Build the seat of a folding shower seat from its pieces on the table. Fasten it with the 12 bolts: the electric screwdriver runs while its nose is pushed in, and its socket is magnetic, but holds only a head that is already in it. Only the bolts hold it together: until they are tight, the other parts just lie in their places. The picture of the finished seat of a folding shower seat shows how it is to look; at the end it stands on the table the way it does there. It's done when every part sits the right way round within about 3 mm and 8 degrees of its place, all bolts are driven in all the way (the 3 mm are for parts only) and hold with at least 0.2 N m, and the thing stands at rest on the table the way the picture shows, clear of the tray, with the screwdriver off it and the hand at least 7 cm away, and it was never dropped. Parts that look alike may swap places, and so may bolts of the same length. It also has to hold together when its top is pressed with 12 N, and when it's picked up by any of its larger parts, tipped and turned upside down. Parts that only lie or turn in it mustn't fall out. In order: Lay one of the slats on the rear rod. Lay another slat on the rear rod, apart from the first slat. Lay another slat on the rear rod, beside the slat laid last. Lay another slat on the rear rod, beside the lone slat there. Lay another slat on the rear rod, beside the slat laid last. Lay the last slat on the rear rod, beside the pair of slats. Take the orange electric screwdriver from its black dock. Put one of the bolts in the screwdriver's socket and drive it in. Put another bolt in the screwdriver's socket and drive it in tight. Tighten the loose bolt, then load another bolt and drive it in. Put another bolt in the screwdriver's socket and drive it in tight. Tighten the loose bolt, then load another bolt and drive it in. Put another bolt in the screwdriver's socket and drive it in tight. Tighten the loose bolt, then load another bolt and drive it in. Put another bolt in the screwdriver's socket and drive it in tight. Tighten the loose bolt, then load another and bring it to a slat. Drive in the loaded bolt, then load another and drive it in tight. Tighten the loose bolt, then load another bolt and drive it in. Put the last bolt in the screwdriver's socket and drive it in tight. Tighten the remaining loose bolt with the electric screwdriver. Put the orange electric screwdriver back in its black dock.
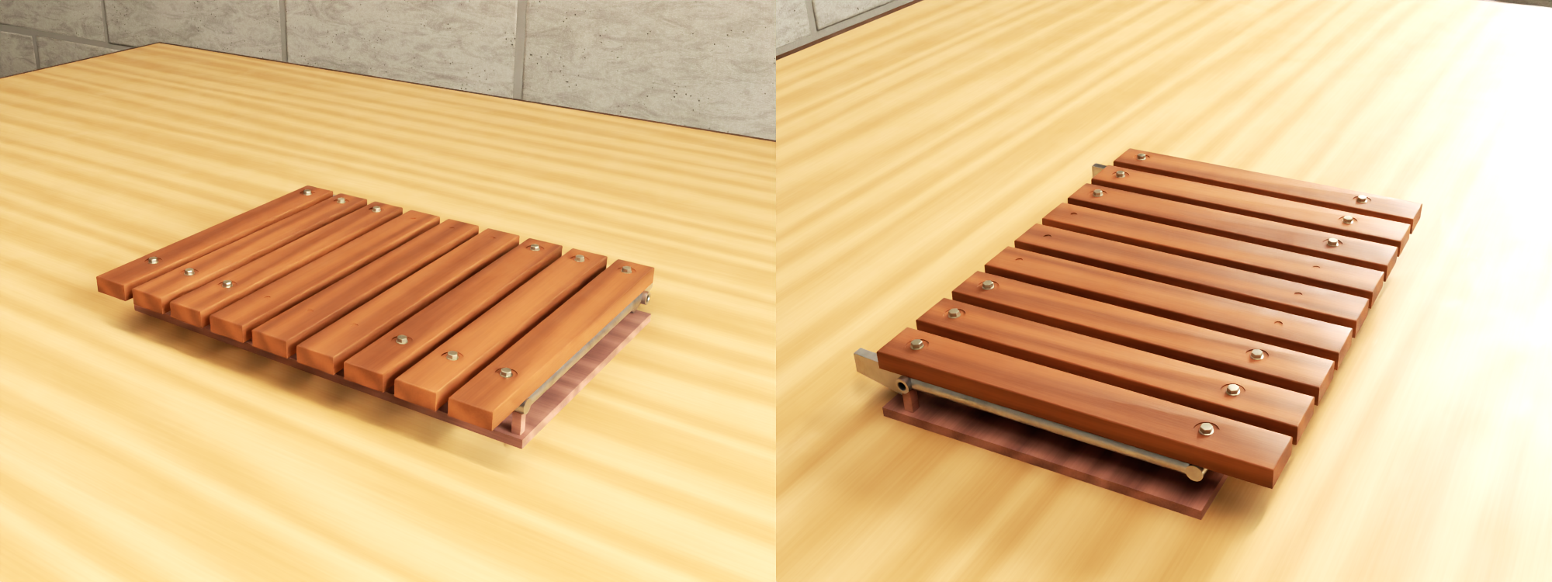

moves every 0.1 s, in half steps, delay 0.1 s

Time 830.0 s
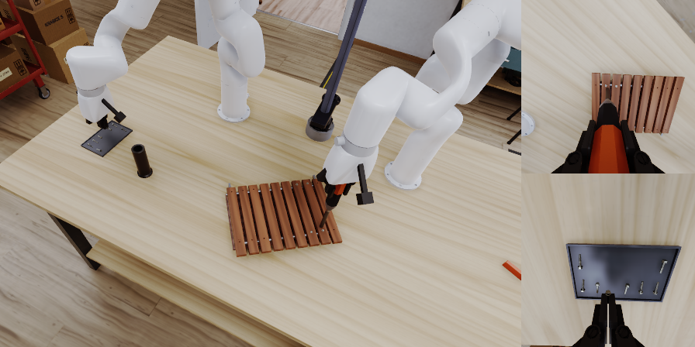C551 R385708469495600508453504412002e468585491 L558662376499600502402499479031e644580437

R604496499479502468500 L424478567500508500500
R614498498477502466500 L417478575500510500500
R612496496478504464500 L417478574500510500500
R616496497478504462500 L411478575500510500500
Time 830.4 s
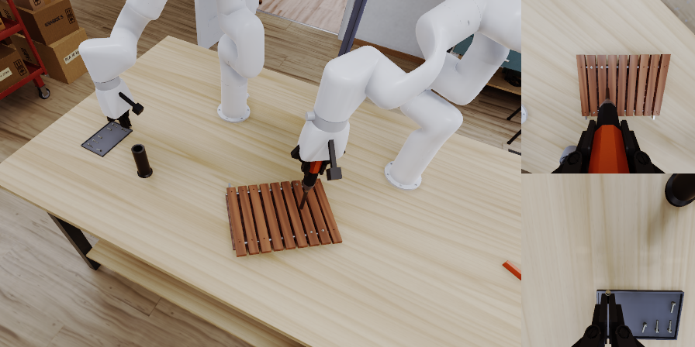C551 R407708469517598493452502412002e476582498 L541658390499600502401499485031e638580434

R615496492478502462500 L409478574500510500500
R611496490478502464500 L413478571500508500500
R610496482478502464500 L413478571500508502500
R604494474478502464500 L415478573500510502500
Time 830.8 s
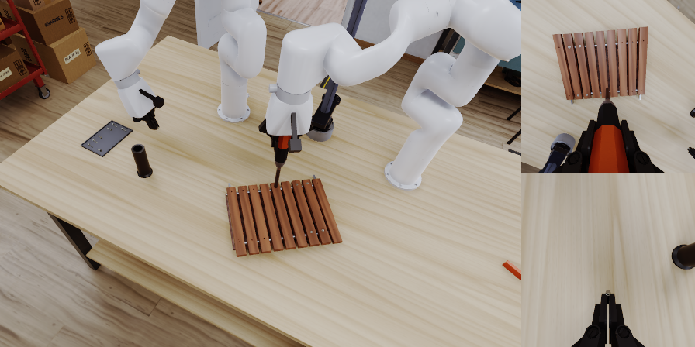C551 R428707467539590480452501412002e480581501 L525654403499600501400500490031e629581431

R599492464478502464500 L417478572502510500500
R599492455478502462500 L417478572500510500500
R598494447478502462500 L416476569500508502500
R595494443478502462500 L415478571500508502500
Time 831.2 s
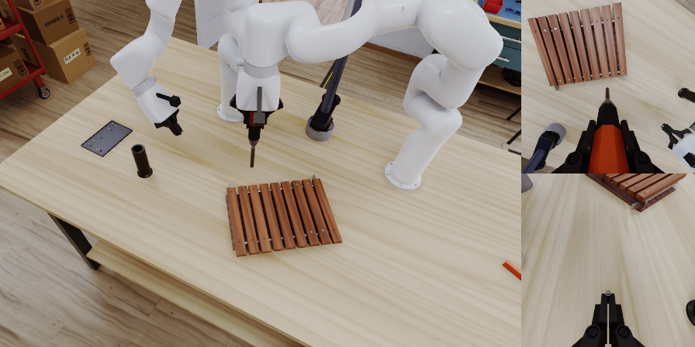C551 R451705458561571465450500413002e480581501 L505649420499600502400500498031e612586427

R599494439478504462500 L423478562500508502500
R593492438478504464500 L441488551500506500500
R594490436478502464500 L461500530
R590488436478502464500 L481516517502502500500
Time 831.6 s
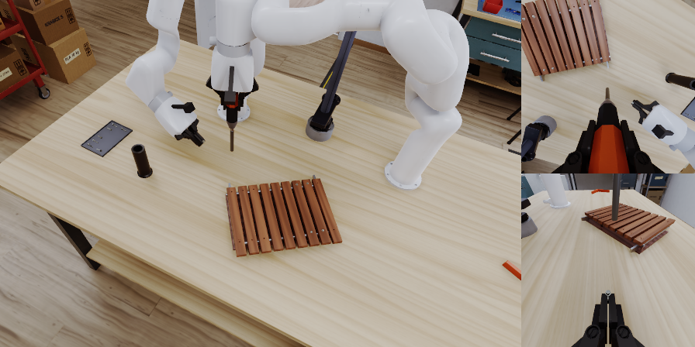C551 R469704447575550456449501414002e476582496 L492647430499600501400499502031e600592426

R578490446483502471500 L493518503
R566498458487502480500 L498510500
R552502466492502489500 L500500500500500502500
R541504474
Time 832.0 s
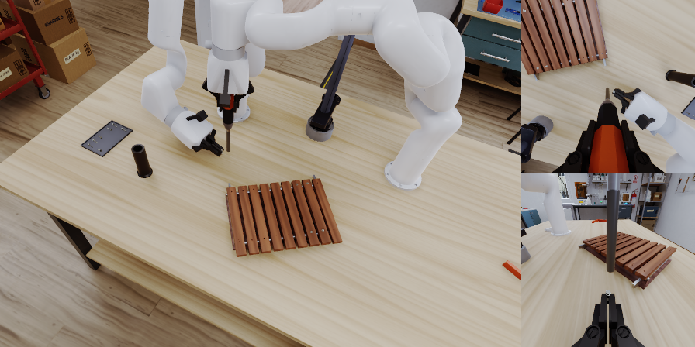C551 R486703436582529451449500414002e469586487 L491650431499600502400499503031e598594426

R525504482
hold
hold
hold
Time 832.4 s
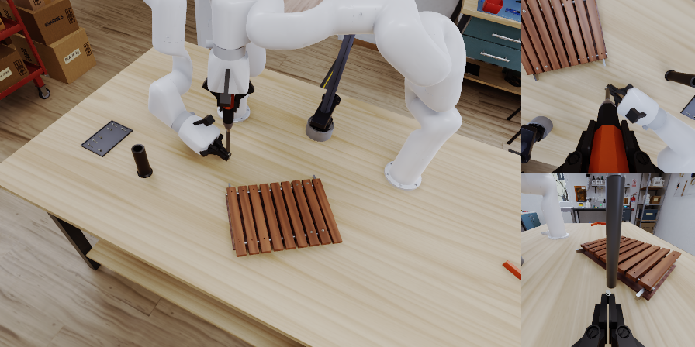C551 R489703434582529451448500414002e470586486 L491650431499600502400499503031e598594426

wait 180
L500500500
L502504500
L504508501
L502508500
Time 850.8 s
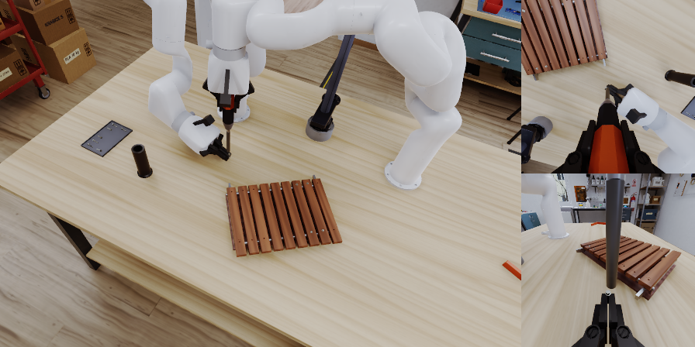C551 R489703434582529451448500414002e470586486 L491651431499600502400499503031e599593426

L502508500
L504508501
L504508503
L502504502
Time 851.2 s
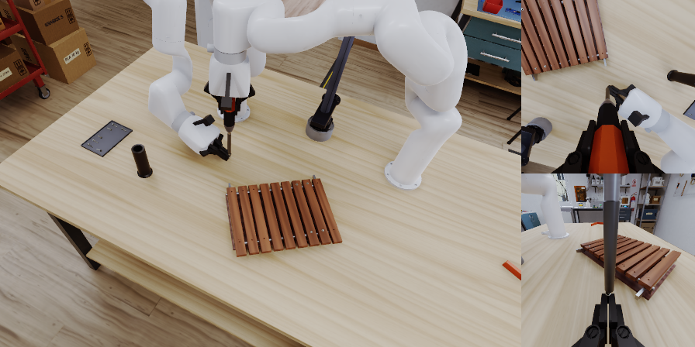C551 R489703434582529451448500414002e470586486 L492653431499600502400499503031e599593426

L502502500
hold
R500498500
hold
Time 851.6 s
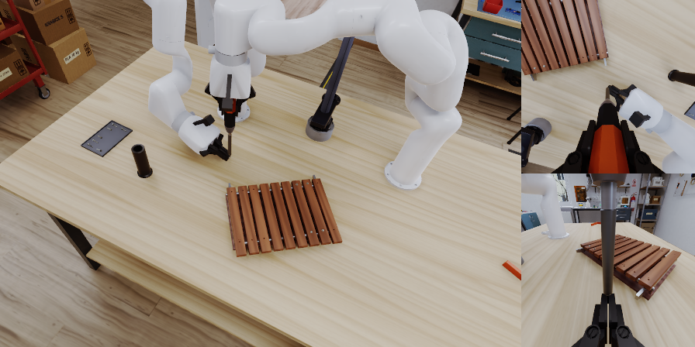C551 R489703434582529451448500414002e470586486 L492654431499600502400499503031e600593426

L500500500
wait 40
L500504500
L500508498
L500512498
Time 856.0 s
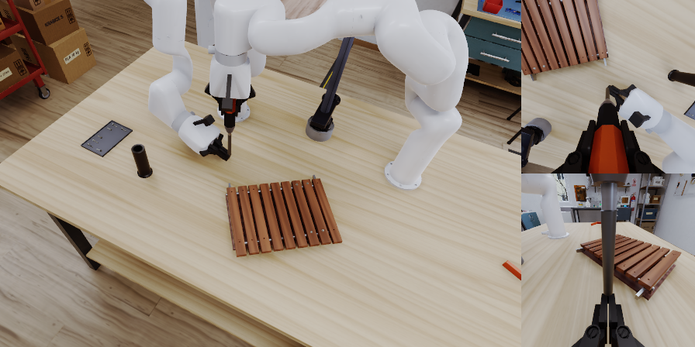C551 R489703434582529451448500414002e470586486 L492654431499600502400498503031e600593426

L500514500
L500514500498500498500
hold
hold
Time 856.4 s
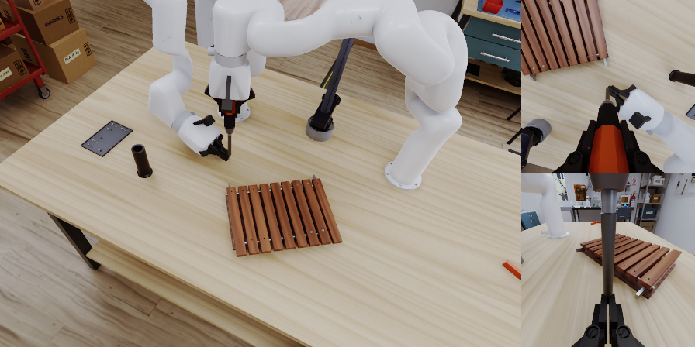C551 R489703434582530451448500414002e470586486 L492655431500600501400500503031e599593426

hold
L500502500
L502498502
L500496502
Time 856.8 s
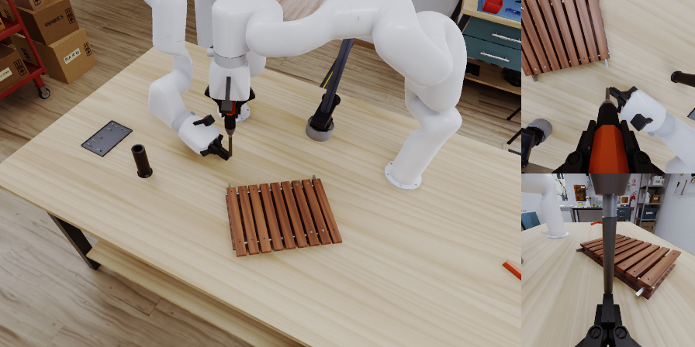C551 R489703434582529451448500414000e470586486 L492655431500600501400500503031e599593426

hold
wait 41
L500496502
L498490502
L498482502
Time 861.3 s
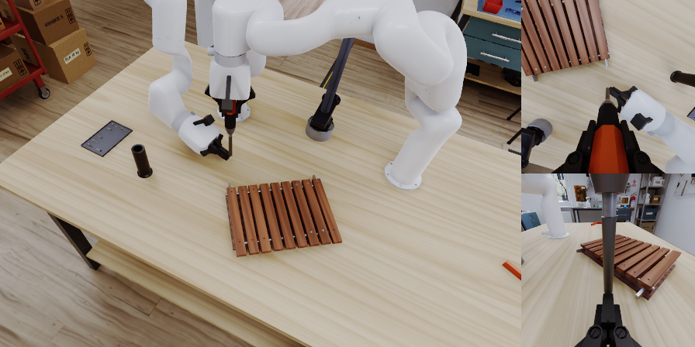C551 R489703434582529451448500414000e470586486 L492655431500600501400500503031e599593426

R500502500 L498478502
L498478502
L500480500
L500480500
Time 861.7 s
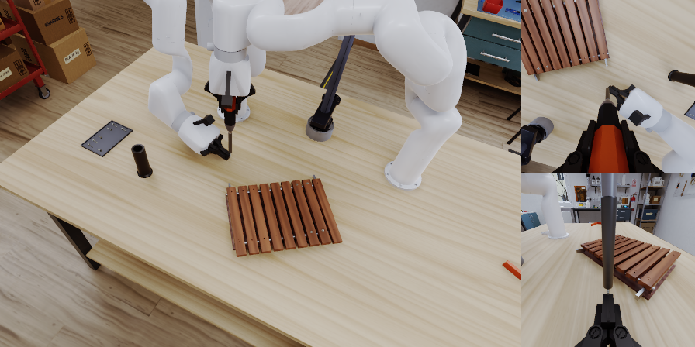C551 R489703434582529451448500414000e470586486 L492651432500600501400500503031e598594427

L500480500
L500498500
hold
hold
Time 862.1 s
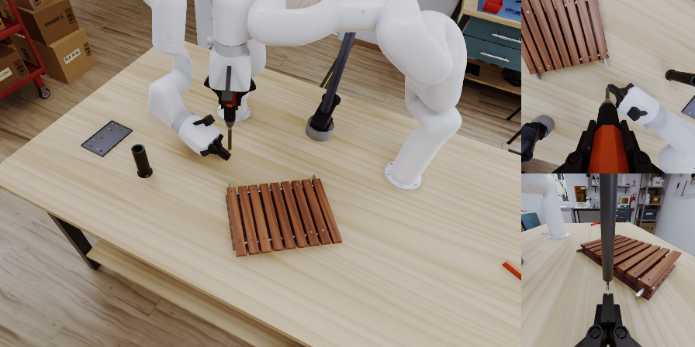C551 R489703434582529451448500414000e470586486 L492649432499600502400499503031e598594427

hold
hold
hold
hold
hold
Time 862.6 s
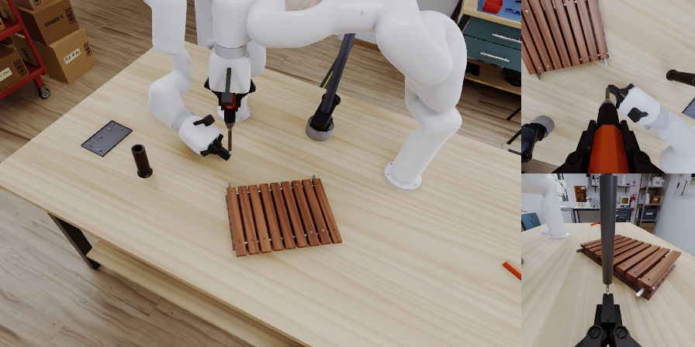C551 R489703434582529451448500414000e470586486 L492650432499600501400499503031e599593427

L500492498
L500486498
L500484498
hold
hold
